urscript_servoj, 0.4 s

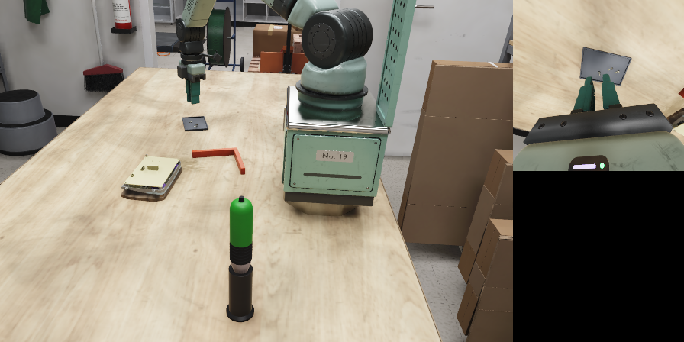R joints 39 60 -9 81 12 41 -93, 407 -430 86, 0 1 -100, -64 77 0, 18. Camera 110 936 563, 5 -88 -47, -100 -7 3
servoj([0.6871, 1.0446, -0.1505, 1.4063, 0.2074, 0.7128, -1.6212])
rq_move(206)

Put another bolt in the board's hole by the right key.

servoj([0.6983, 1.1217, -0.1313, 1.3802, 0.2025, 0.6589, -1.6380])
